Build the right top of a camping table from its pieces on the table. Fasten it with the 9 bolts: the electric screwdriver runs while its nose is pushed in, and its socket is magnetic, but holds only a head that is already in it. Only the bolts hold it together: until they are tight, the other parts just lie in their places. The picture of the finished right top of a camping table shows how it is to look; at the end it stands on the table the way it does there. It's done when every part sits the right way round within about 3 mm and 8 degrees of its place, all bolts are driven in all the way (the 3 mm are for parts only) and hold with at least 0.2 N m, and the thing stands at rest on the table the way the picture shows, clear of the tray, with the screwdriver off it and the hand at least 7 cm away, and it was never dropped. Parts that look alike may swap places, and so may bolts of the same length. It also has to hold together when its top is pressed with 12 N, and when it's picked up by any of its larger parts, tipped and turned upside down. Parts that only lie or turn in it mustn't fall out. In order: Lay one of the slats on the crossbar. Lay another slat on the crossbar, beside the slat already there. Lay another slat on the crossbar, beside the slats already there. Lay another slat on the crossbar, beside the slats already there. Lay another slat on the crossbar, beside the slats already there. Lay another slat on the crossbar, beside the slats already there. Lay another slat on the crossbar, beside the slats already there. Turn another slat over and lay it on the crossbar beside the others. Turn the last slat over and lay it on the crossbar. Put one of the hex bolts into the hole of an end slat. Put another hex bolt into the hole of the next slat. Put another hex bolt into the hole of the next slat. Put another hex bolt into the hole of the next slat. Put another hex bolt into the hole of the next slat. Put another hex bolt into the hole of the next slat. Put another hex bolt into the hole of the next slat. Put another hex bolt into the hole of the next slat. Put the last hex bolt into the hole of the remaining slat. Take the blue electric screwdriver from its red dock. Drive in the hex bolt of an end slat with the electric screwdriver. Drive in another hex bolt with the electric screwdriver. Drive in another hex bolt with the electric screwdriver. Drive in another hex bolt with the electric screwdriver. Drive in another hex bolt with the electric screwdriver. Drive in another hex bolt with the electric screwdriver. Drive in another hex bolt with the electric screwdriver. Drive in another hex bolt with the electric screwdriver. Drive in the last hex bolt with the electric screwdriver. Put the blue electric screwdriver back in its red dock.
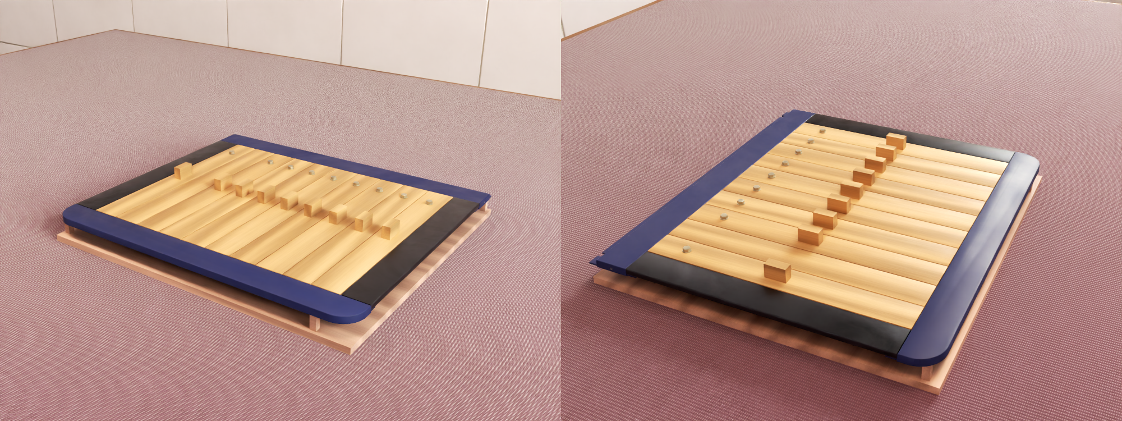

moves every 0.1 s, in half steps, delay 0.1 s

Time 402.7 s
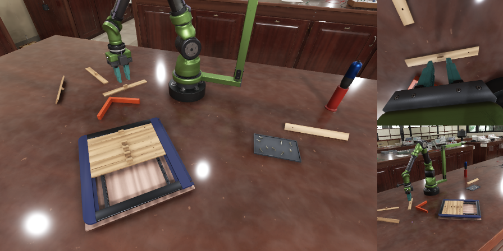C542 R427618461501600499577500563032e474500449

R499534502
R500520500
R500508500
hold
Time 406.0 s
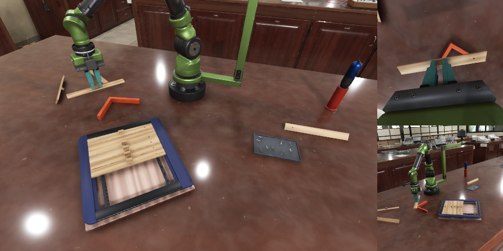C542 R412603421501600500583499556017e474502437

R539496406499506502500
R548496409498506499500
R557498410498506499500
R558500411500506500500e524504468
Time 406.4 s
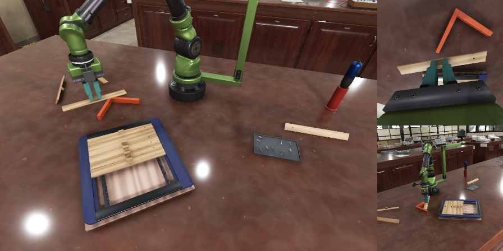C542 R419603400501600500585499553017e477503431

R558500411500506500500
R558500413500506500500
R557500414498506499500
R559500415
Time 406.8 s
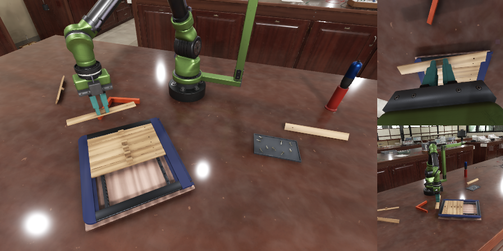C542 R432603382500600501587500549017e481504425

R559500415500504500500
R560502413500506500500
R560504411498506499500
R561510414498506499500
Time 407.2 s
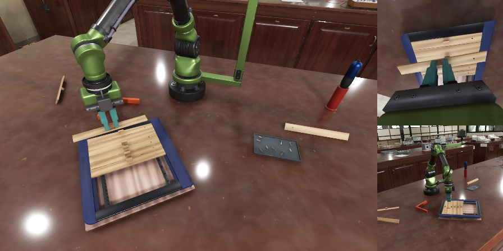C542 R444603363500600501589499545017e485507417

R561518416500506500500
R555532425500504500500
R544548439500504500500
R528554459
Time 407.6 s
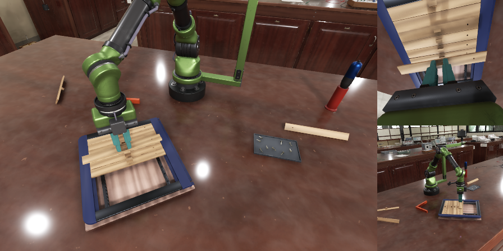C542 R457607346500600501591499542017e488513407

R511548481
R501534496498500499500
hold
R499504502
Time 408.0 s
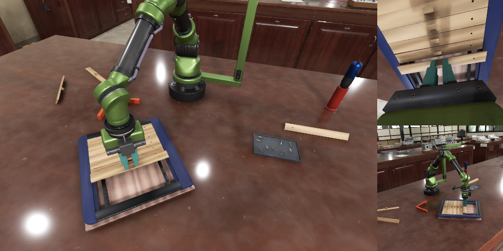C542 R461617340501600501591499540017e488519401

hold
hold
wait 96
R500504500499500497500
R502506501
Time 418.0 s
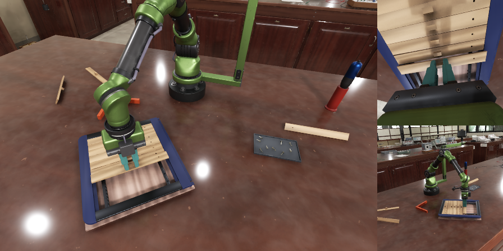C542 R460617341501600500591499540017e488519401

R500508500501500496500
R499508497501500496500
R496504499
hold
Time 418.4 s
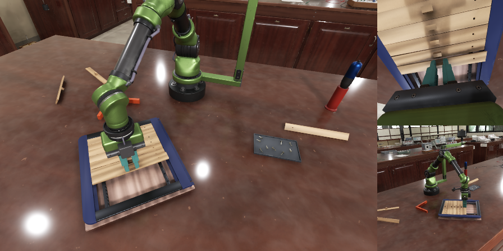C542 R460619340504600501591497540017e487520400

R496500499
hold
R496502499499500502500
R497504501499500504500
R497506501499500504500
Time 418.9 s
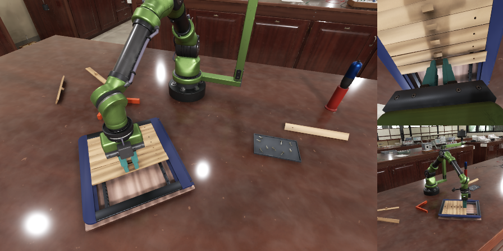C542 R460619340503600500591497540017e487520400

R497504501499500504500
R497504501
hold
hold
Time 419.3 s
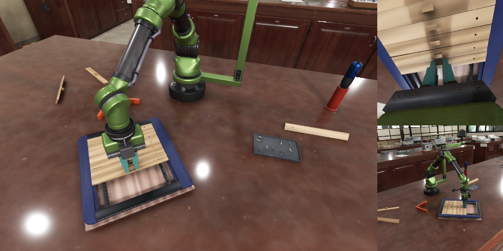C542 R460620341501600499591499541017e487520400

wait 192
R500502500
hold
hold
hold
hold
hold
hold
hold
hold
hold
hold
hold
hold
hold
hold
hold
hold
hold
hold
hold
hold
hold
hold
hold
hold
hold
hold
hold
hold
hold
hold
hold
hold
hold
hold
hold
hold
hold
hold
hold
hold
hold
hold
hold
hold
hold
hold
hold
hold
hold
hold
hold
hold
hold
hold
hold
hold
hold
hold
hold
hold
hold
hold
hold
hold
hold
hold
hold
hold
hold
hold
hold
hold
hold
hold
hold
hold
hold
hold
hold
hold
hold
hold
hold
hold
hold
hold
hold
hold
hold
hold
hold
hold
hold
hold
hold
hold
hold
hold
hold
hold
hold
hold
hold
hold
hold
hold
hold
hold
hold
hold
hold
hold
hold
hold
hold
hold
hold
hold
hold
hold
hold
hold
hold
hold
hold
hold
hold
hold
hold
hold
hold
hold
hold
hold
hold
hold
hold
hold
hold
hold
hold
hold
hold
hold
hold
hold
hold
hold
hold
hold
hold
hold
hold
hold
hold
hold
hold
hold
hold
hold
hold
hold
hold
hold
hold
hold
hold
R500500500500500500515
R500500500500500500510
hold
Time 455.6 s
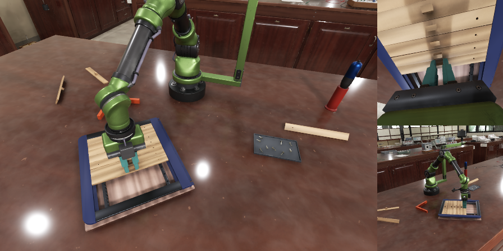C542 R460620341501600499591499540017e487520400

hold
hold
R500500500
R500498500
R500482500
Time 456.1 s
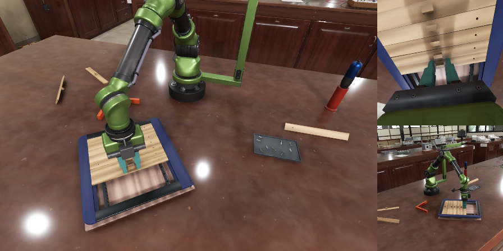C542 R460620341501600499591499540027e487520400

R499464502
R490444516500504500500
R481436534500510500500e510464538
R468446558500514500500
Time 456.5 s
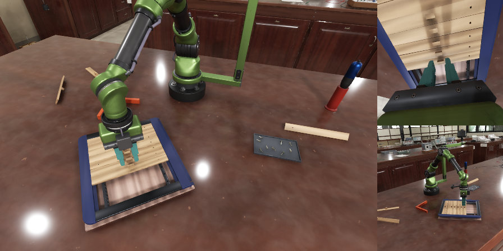C542 R459611343501600499592500538027e488516403

R461464577500518500500
R452478591500520500500
R455488594503522499504
R454494596502522501500
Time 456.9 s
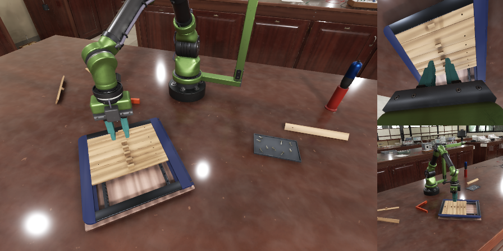C542 R450604360501600499597500526027e488508414

R455496594502522501500
R452498595500522500500
R452502595501520498500
R452502595503520499500
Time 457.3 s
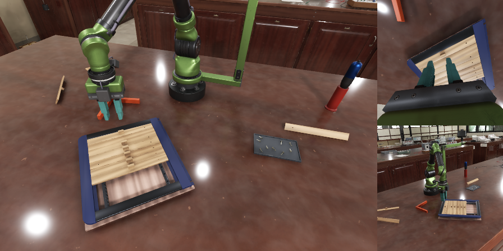C542 R440603380500600499600500510031e487503424

R453502593502522501500
R454500592502522501503
R452498591500522500500
R451500593500522500500
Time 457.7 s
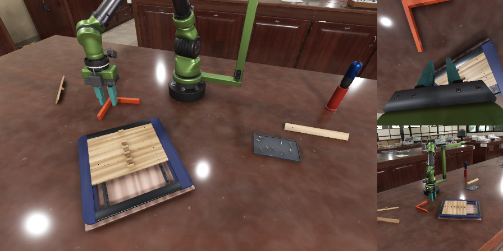C542 R430604400501600499600499494031e485500431

R453502593502522501500
R451502593502520501503
R451500593500520500496
R450498590500522500500
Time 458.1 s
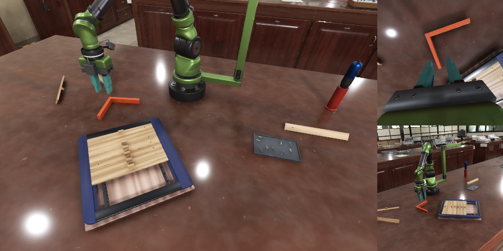C542 R420604419501600499598499479034e481500436

R452500591502522501500
R454500592502522501506
R454498590500522500500
R454498592500522500500
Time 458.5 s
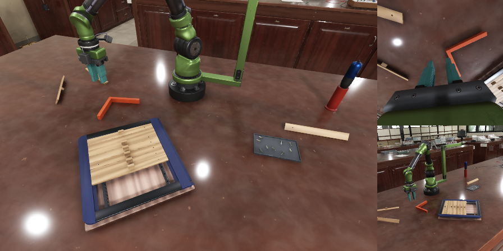C542 R410604438501600499593499463030e475502438

R453500593502520501500
R450498595502520501500e451522505
R451498593500522500500
R449500592500522500505
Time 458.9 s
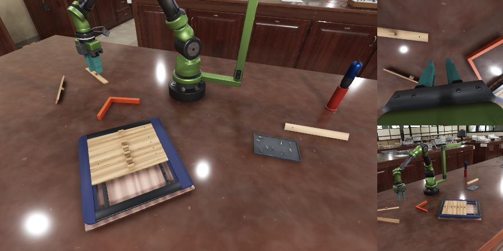C542 R400603458501600499586499449030e465505440

R448502594502522501500
R451506593502522501497e439542514
R454510590500520500500e435554504
R457516582499518502500e433562503
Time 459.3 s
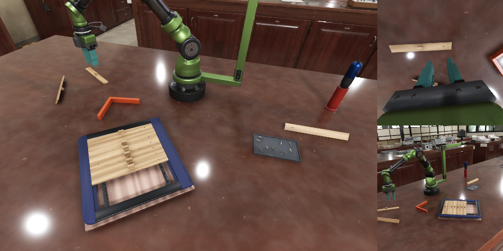C542 R389604478501600499576499436035e452513444

R462524575501518503500e439562510
R476532549502512501500e454552504
R490534522e470538493
R498522506
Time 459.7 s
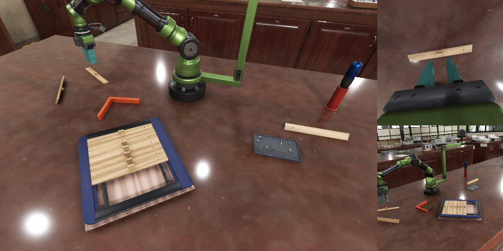C542 R383609491501600499569499428032e439526445

hold
R500502500
hold
hold
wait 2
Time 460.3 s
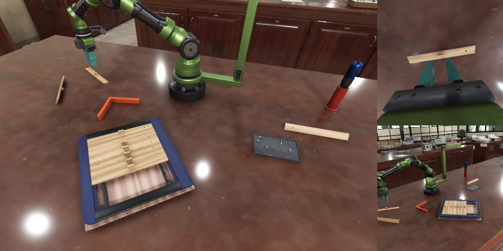C542 R382612491500600500569499428032e438528444

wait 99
R500504500
R501520498e491516488
R503536499500502500500e483530483
R501548498
R500550500500502500500
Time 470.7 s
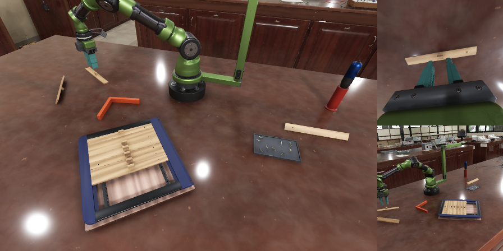C542 R383616491501600500569499428032e436531442

R500544500500502500500
R500532504
R499518502
hold
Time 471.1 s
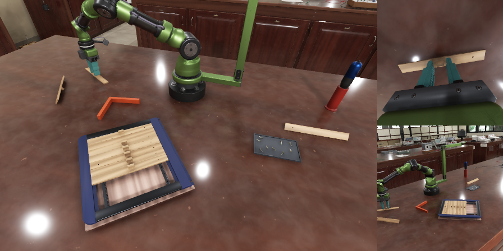C542 R383624491501600500568499427032e433536442

hold
R500498500500500500468
hold
hold
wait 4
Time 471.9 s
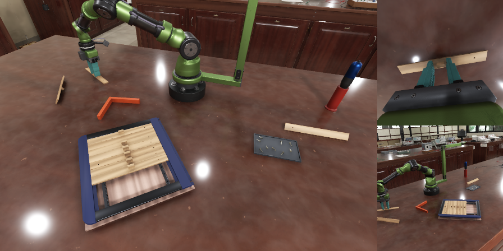C542 R382625491500600500568499427032e433536442

hold
hold
hold
hold
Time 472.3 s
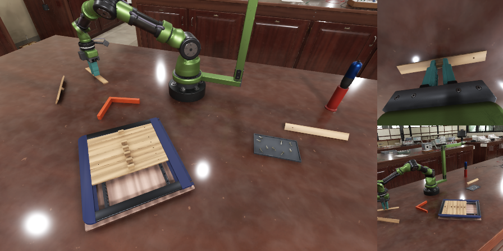C542 R382625491500600500568499427017e433536442

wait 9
R500488500
R502468501
R500442494e517474489
R501420481500496500500
R499420455500490500500
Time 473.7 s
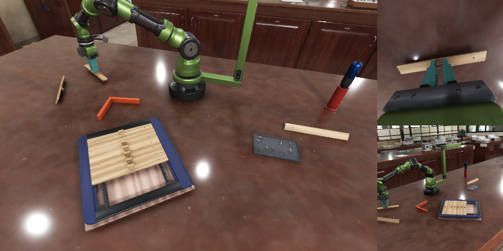C542 R383619491500600500568500427017e435533442

R501434428500486500500
R505456406500482500500e542468449
R508472396498480499500
R508486392499480497500
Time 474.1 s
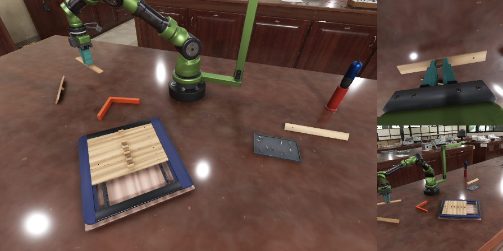C542 R383605477500600500575500434017e443524434

R506496391501478498500
R508502390500478500500e535494451
R515502390500478500500
R522500393500478500500
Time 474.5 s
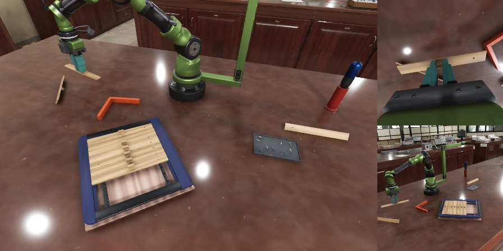C542 R385603454500600500584500446017e452521424

R528498395498478499500
R535498398498478499500
R540498397500478500500e551490465
R548500398500478500500
